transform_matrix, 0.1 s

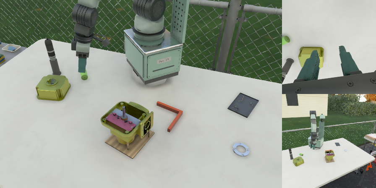R 375 100 230, 19 -7 -98, 33 94 0, 45. Camera 514 995 810, -32 -69 -65, -91 42 0
matrix: -0.926 0.330 0.186 0.375 0.323 0.944 -0.065 0.100 -0.197 0.000 -0.980 0.230; gripper: 0.045

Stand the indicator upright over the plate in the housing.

matrix: -0.851 0.481 0.210 0.370 0.467 0.877 -0.116 0.067 -0.240 -0.001 -0.971 0.230; gripper: 0.049
